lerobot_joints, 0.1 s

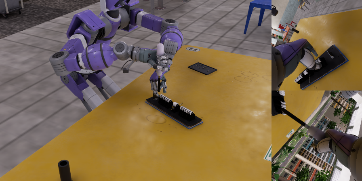R joints 91 75 -45 110 -140 27 134, 654 -356 296, 90 -42 -6, 42 91 -6, 0, tips 35 65 102, 20 41 65, 5 40 64, -10 38 58. L joints 119 -4 -86 64 98 -59 -52, 540 -206 73, 28 -2 -96, 34 94 8, 17, tips 15 -24 125, 15 -69 126, 7 -44 74, -10 -40 66. Torso joints 292. Base. Camera 1275 -1522 905, -49 73 -48, 84 54 -3
{"right_j1.pos": 91.3, "right_j2.pos": 75.5, "right_j3.pos": -45.3, "right_j4.pos": 110.3, "right_j5.pos": -139.7, "right_j6.pos": 26.5, "right_j7.pos": 134.1, "right_grip.pos": 0, "right_thumb_x.pos": 34.6, "right_thumb_y.pos": 64.7, "right_thumb_z.pos": 101.8, "right_index_x.pos": 20.4, "right_index_y.pos": 40.5, "right_index_z.pos": 64.6, "right_middle_x.pos": 5.4, "right_middle_y.pos": 39.9, "right_middle_z.pos": 64.3, "right_ring_x.pos": -10.3, "right_ring_y.pos": 37.6, "right_ring_z.pos": 58.5, "left_j1.pos": 119.4, "left_j2.pos": -3.6, "left_j3.pos": -86.4, "left_j4.pos": 63.8, "left_j5.pos": 97.6, "left_j6.pos": -58.7, "left_j7.pos": -52.4, "left_grip.pos": 18, "left_thumb_x.pos": 14.7, "left_thumb_y.pos": -24.0, "left_thumb_z.pos": 124.6, "left_index_x.pos": 14.9, "left_index_y.pos": -69.4, "left_index_z.pos": 126.0, "left_middle_x.pos": 6.6, "left_middle_y.pos": -43.6, "left_middle_z.pos": 74.3, "left_ring_x.pos": -9.9, "left_ring_y.pos": -40.3, "left_ring_z.pos": 65.8, "t1.pos": 292.5, "forward.pos": 0.0, "left.pos": 0.0, "turn_left.pos": 0.0}

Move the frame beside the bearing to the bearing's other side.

{"right_j1.pos": 91.6, "right_j2.pos": 75.5, "right_j3.pos": -45.4, "right_j4.pos": 110.3, "right_j5.pos": -139.1, "right_j6.pos": 26.8, "right_j7.pos": 133.8, "right_grip.pos": 0, "right_thumb_x.pos": 34.3, "right_thumb_y.pos": 65.2, "right_thumb_z.pos": 101.4, "right_index_x.pos": 20.9, "right_index_y.pos": 47.5, "right_index_z.pos": 58.6, "right_middle_x.pos": 5.3, "right_middle_y.pos": 47.3, "right_middle_z.pos": 59.4, "right_ring_x.pos": -10.3, "right_ring_y.pos": 40.6, "right_ring_z.pos": 55.5, "left_j1.pos": 118.5, "left_j2.pos": -4.0, "left_j3.pos": -86.6, "left_j4.pos": 62.9, "left_j5.pos": 97.2, "left_j6.pos": -58.2, "left_j7.pos": -53.2, "left_grip.pos": 18, "left_thumb_x.pos": 14.9, "left_thumb_y.pos": -23.9, "left_thumb_z.pos": 124.6, "left_index_x.pos": 14.8, "left_index_y.pos": -69.1, "left_index_z.pos": 125.9, "left_middle_x.pos": 6.6, "left_middle_y.pos": -43.7, "left_middle_z.pos": 74.5, "left_ring_x.pos": -9.9, "left_ring_y.pos": -40.2, "left_ring_z.pos": 65.9, "t1.pos": 292.5, "forward.pos": 0.0, "left.pos": 0.1, "turn_left.pos": 0.0}
